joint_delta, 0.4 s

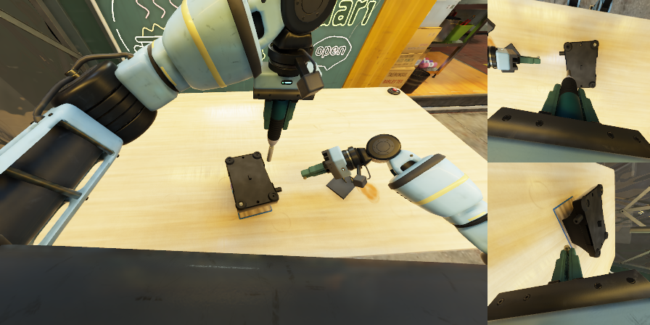R joints 61 52 -45 98 107 -67 23, 478 -193 122, 0 78 -62, -3 62 78, 4. L joints 115 -2 -68 78 87 -111 79, 473 -60 335, 0 0 -100, 0 100 0, 31. Torso joints 436. Base. Camera 172 3 578, 60 2 -80, 4 -100 0

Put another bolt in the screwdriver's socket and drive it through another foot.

R484484490492619561868496 L502500501500501499500469 B500500500
